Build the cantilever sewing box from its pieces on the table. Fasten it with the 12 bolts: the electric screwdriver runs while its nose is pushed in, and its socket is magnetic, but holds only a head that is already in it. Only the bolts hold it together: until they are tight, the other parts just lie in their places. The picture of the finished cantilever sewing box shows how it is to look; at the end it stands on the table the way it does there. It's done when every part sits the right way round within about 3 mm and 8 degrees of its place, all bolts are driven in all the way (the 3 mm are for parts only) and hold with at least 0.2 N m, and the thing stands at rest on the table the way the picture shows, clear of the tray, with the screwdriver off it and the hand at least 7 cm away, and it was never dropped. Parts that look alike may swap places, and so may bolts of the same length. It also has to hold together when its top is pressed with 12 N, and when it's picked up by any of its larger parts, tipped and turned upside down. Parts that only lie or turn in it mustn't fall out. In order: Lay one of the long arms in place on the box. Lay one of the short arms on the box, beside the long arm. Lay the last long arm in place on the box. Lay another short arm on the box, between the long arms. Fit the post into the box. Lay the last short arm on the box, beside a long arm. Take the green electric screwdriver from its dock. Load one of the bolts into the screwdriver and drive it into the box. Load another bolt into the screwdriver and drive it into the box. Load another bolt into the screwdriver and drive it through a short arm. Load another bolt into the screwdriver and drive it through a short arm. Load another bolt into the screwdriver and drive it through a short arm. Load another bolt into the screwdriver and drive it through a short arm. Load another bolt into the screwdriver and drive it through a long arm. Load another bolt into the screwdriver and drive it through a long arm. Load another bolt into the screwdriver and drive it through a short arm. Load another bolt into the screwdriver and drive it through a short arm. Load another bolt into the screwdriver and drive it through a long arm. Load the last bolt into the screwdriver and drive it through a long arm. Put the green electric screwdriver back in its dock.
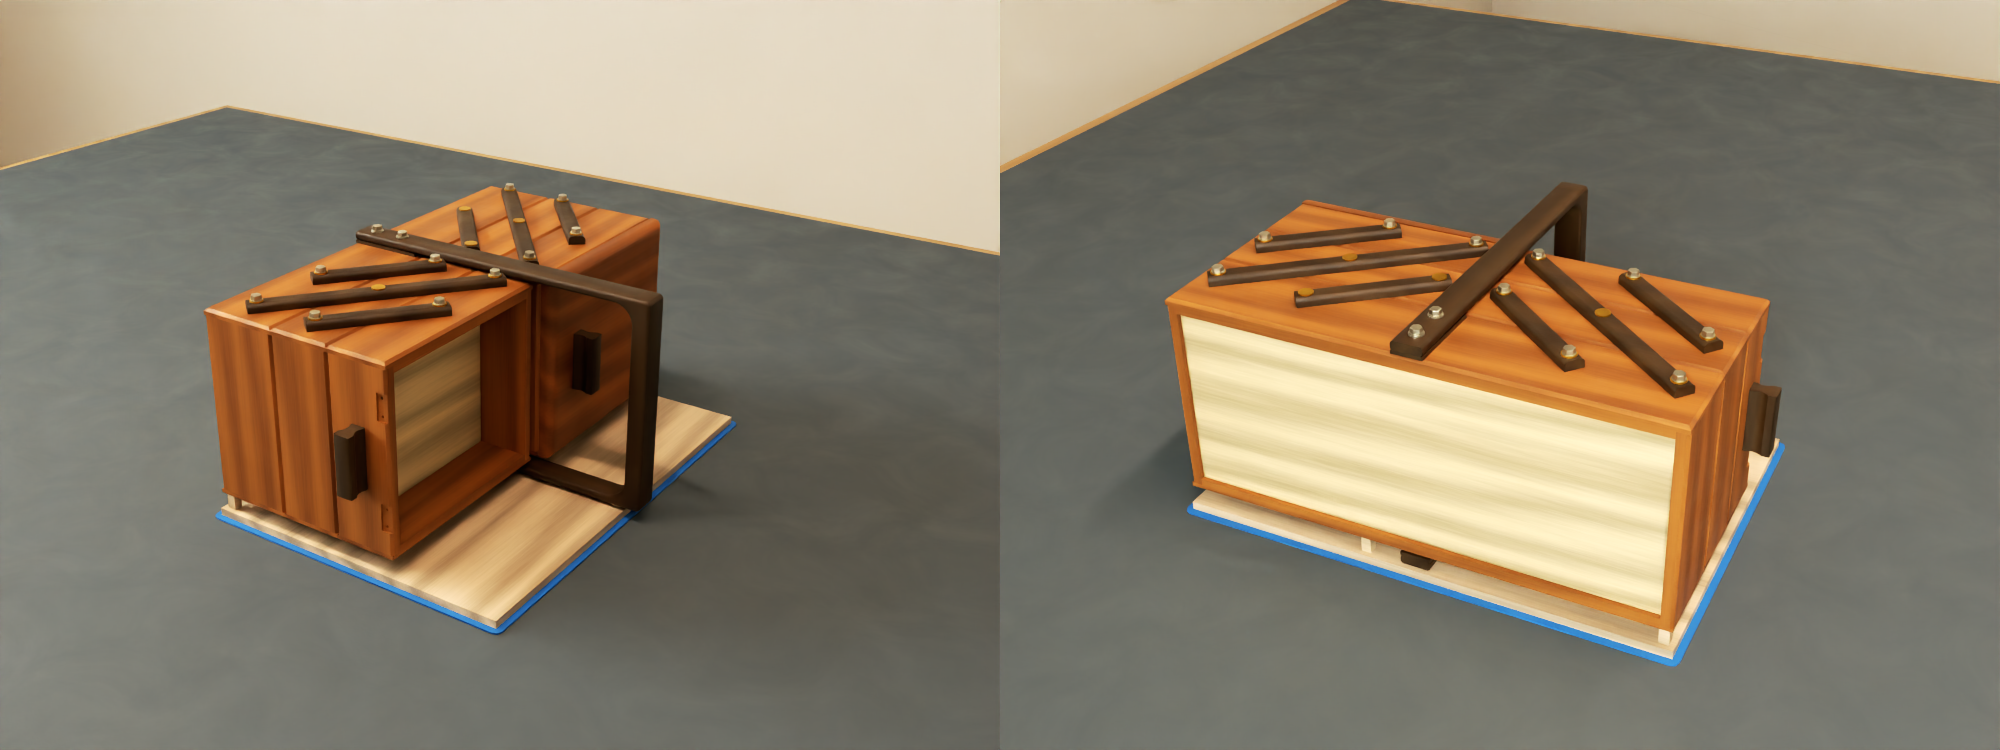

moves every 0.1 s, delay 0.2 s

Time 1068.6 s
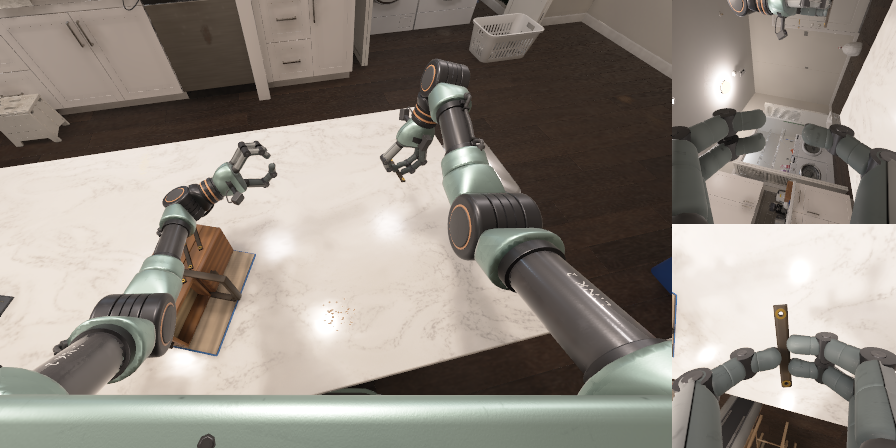C557 R536639382476597491591525532005t500489629i512511630m488511630e552590308 L458630383584482550519598503030t500524629i512477630m488477630e420618280 E500556

B490550500
B490554500
B490557500
B489561501
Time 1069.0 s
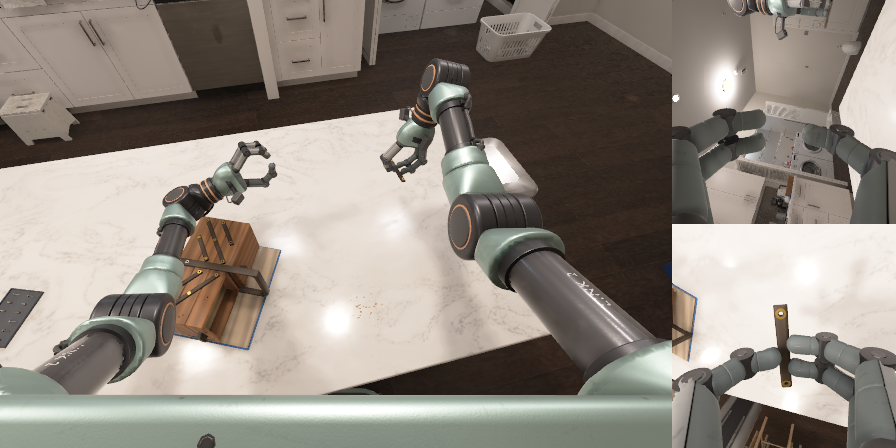C557 R536639382476597491591525532005t500489629i512511630m488511630e549590307 L458630383584482550519598503030t500524629i512477630m488477630e417618279 E500556

B488565500
B487567500
B487568500
B487569501
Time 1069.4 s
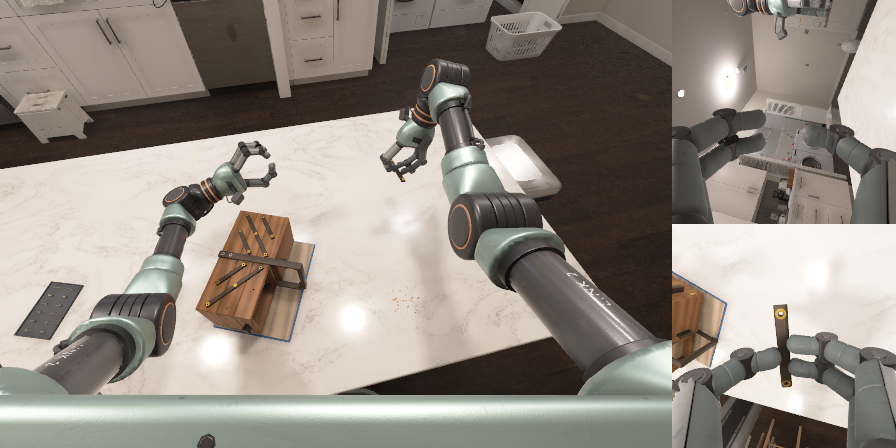C557 R536639382476597491591525532005t500489629i512511630m488511630e552590308 L458630383584482550519598503030t500524629i512477630m488477630e420618280 E500556

B487571500
B486572500
B486571500
B486573500
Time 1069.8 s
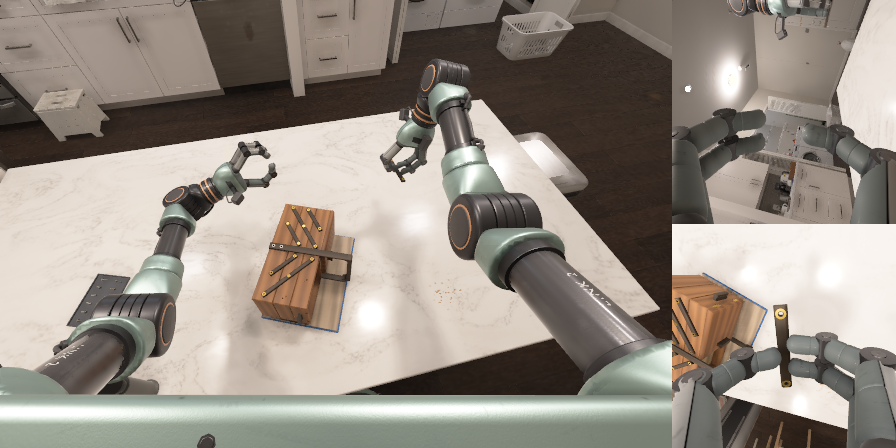C557 R536639382476597491591525532005t500489629i512511630m488511630e552590308 L458630383584482550519598503030t500524629i512477630m488477630e420618280 E500556

B487573500
B487573501
B487572501
B487571500
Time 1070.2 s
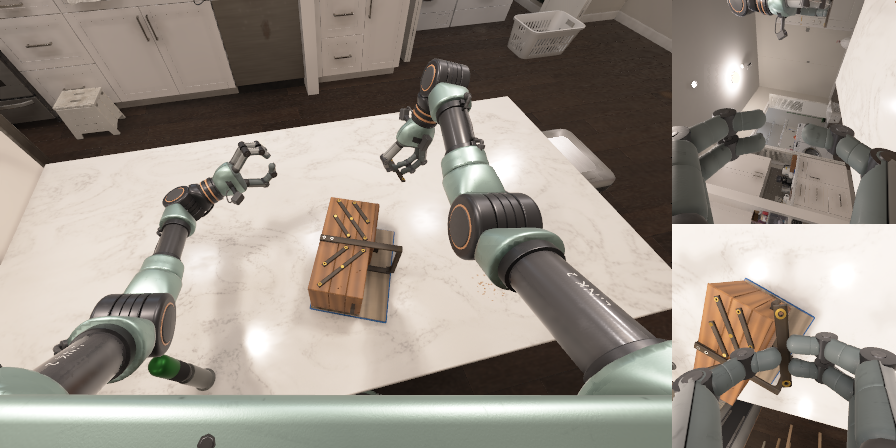C557 R536639382476597491591525532005t500489629i512511630m488511630e553590308 L458630383584482550519598503030t500524629i512477630m488477630e420618280 E500556

B487570500
B487566500
B488564500
B488562500
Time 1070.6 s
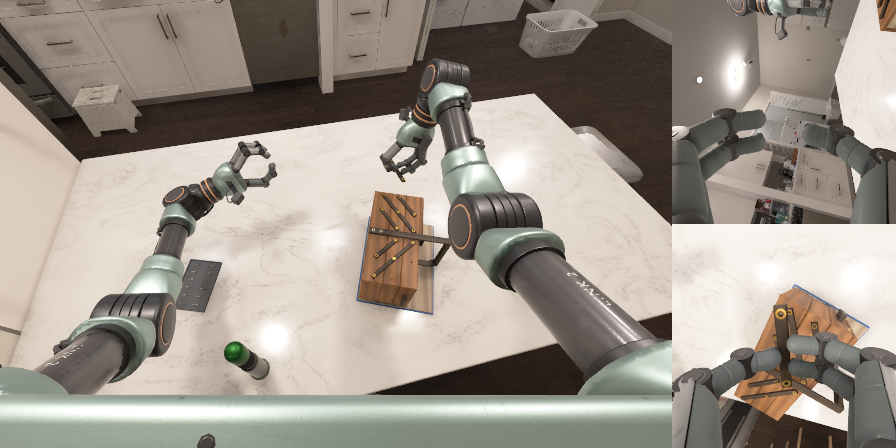C557 R537639382477597491591525532005t500489629i512511630m488511630e553590308 L459630383584482550520598503030t500524629i512477630m488477630e421618280 E500556

B489558500
B490554500
B491552500
B491549500
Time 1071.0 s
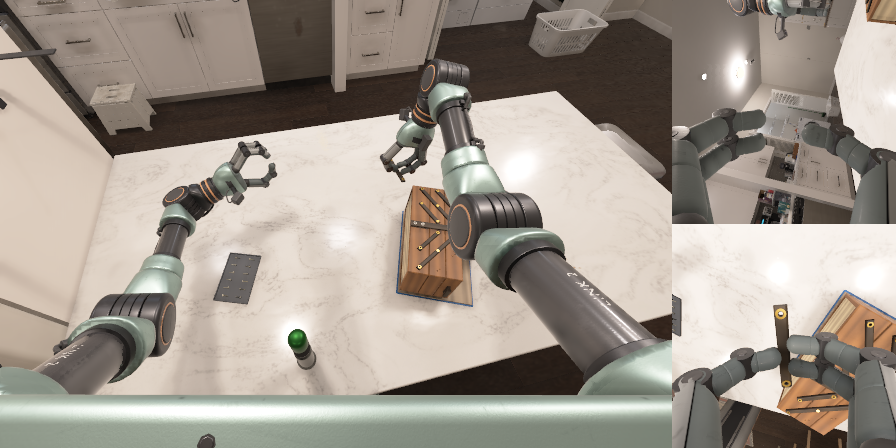C557 R537639382477597491591525532005t500489629i512511630m488511630e550590307 L459630383584482550520598503030t500524629i512477630m488477630e418618280 E500556

B491545500
B492539500
B493535500
B495530500
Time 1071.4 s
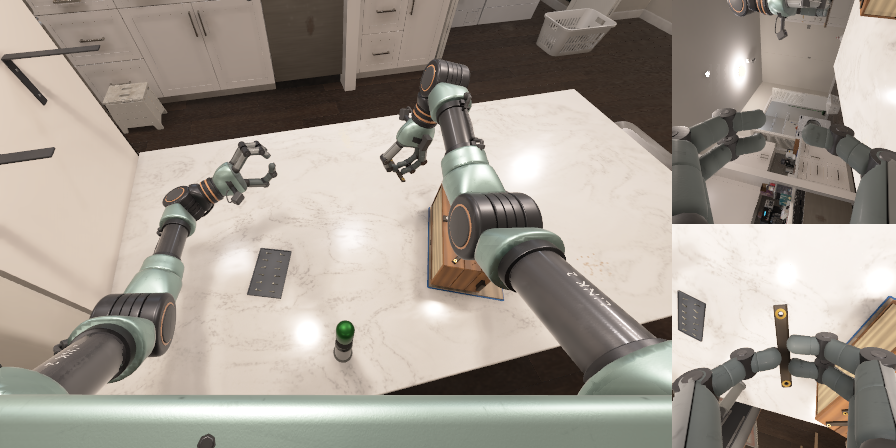C557 R537639382477597491591525532005t500489629i512511630m488511630e554590308 L459631383584482550520598503030t500524629i512477630m488477630e421618280 E500556

B496526500
B496521500
B497516500
B498510500
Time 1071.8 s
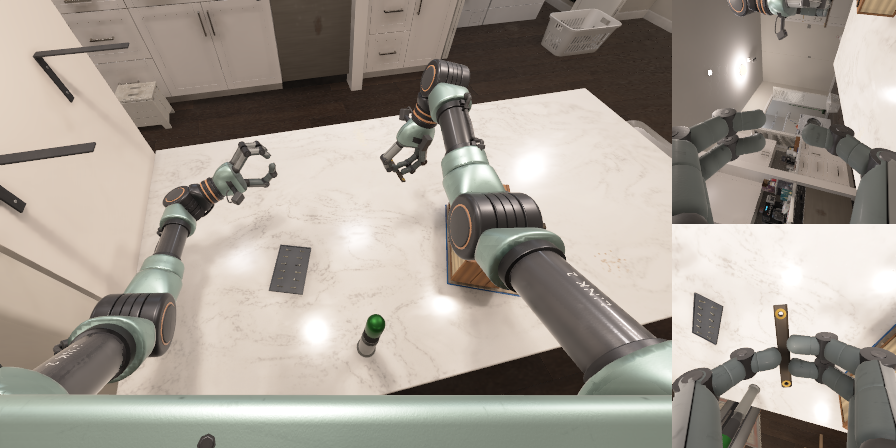C557 R537639383477597491591525532005t500489629i512511630m488511630e553590308 L459630383584482550520598503030t500524629i512477630m488477630e421618280 E500556

B499505500
hold
hold
hold
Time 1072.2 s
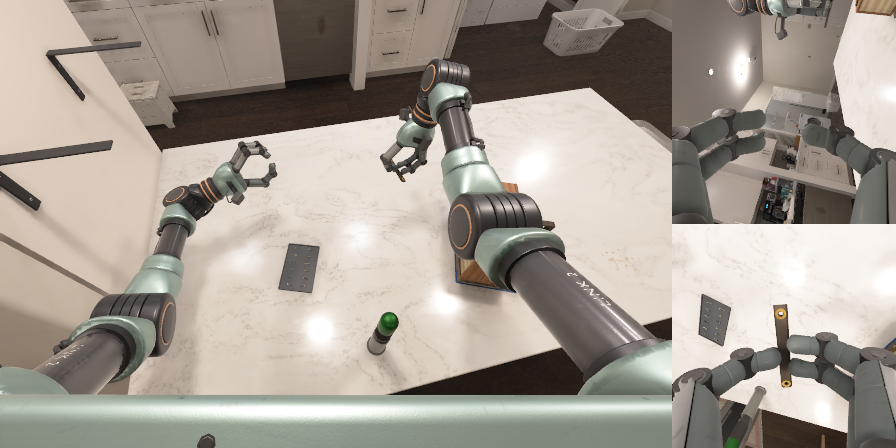C557 R537639382477597491591525532005t500489629i512511630m488511630e554590308 L459630383584482550520598503030t500524629i512477630m488477630e421618280 E500556

hold
hold
hold
hold
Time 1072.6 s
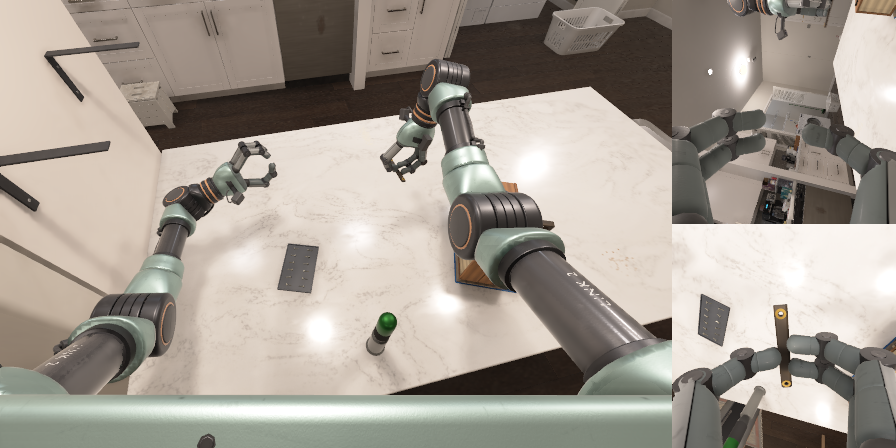C557 R536639382476597491591525532005t500489629i512511630m488511630e553590308 L459630383584482550519598503030t500524629i512477630m488477630e420618280 E500556

hold
hold
hold
hold
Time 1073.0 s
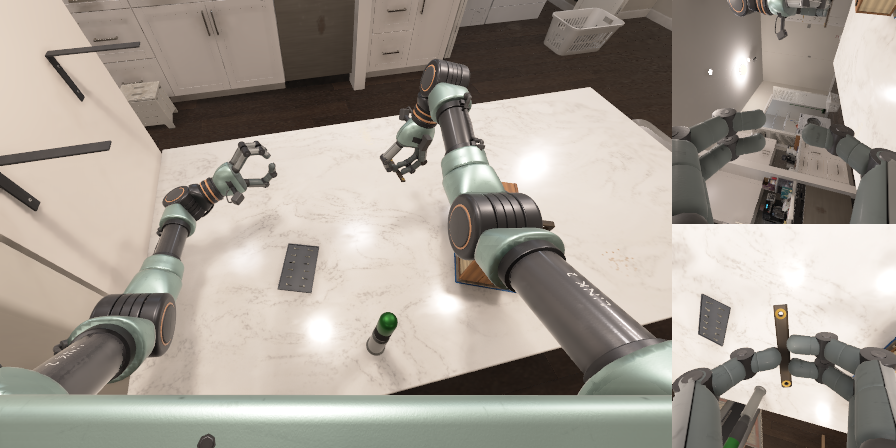C557 R536639382477597491591525532005t500489629i512511630m488511630e553590308 L459630383584482550519598503030t500524629i512477630m488477630e420618280 E500556

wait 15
R502499498501499499500
R506500496502497495500
R510502494503494491500
R516503493504491488500
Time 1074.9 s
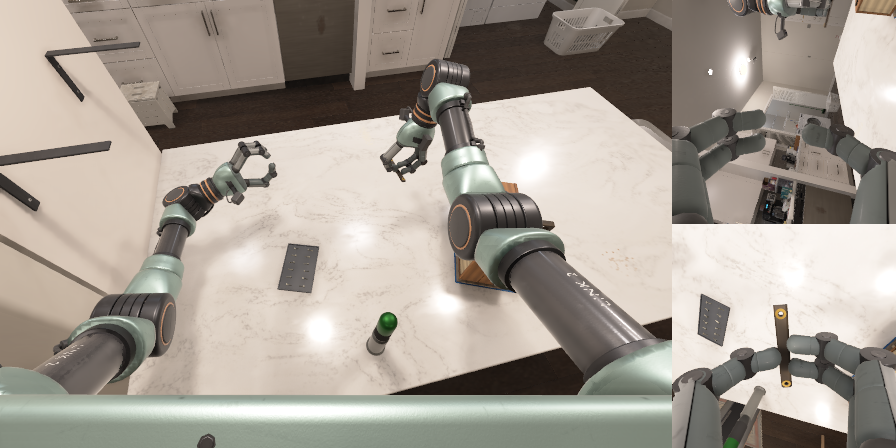C557 R537639382477597491591525533005t500489629i512511630m488511630e553590308 L459630383584482550519598503030t500524629i512477630m488477630e420618280 E500556

R523503491505488487500
R533506487505485488500
R541508485504482491500
R545510484503480495500
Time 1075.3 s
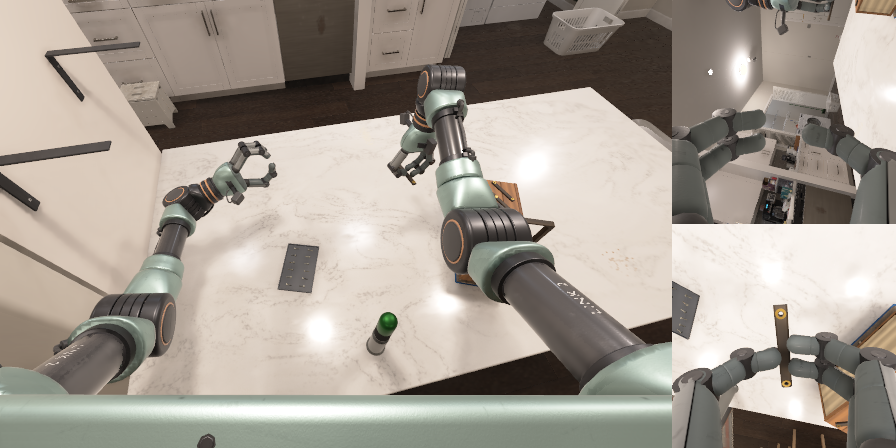C557 R544640380494600496589508546005t500489629i512511630m488511630e551596304 L459630383584482550520598503030t500524629i512477630m488477630e421618280 E500556

R546511484502480498500
R544512485501480501500
R544512484500479503500
R543510481499478503500
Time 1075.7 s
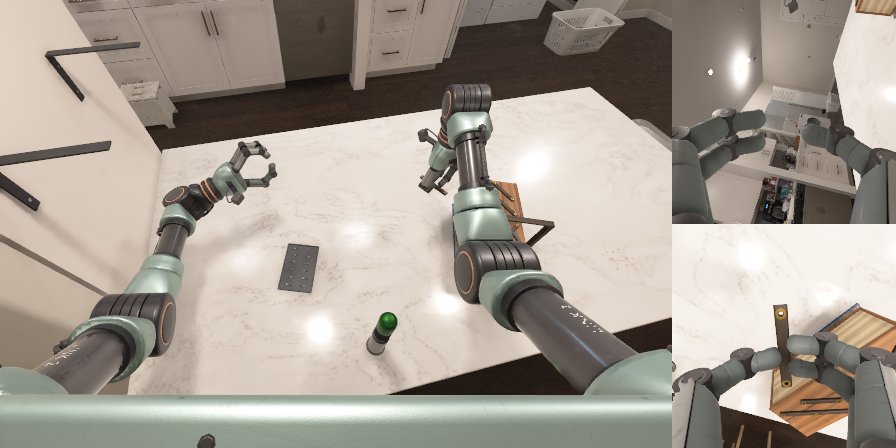C557 R563645375503600501572497569005t500489629i512511630m488511630e559606296 L459630383584482550519598503030t500524629i512477630m488477630e420618280 E500556

R543509477499479502500
R543508474499479501500
R540507472499479500500
R537504468498478499500
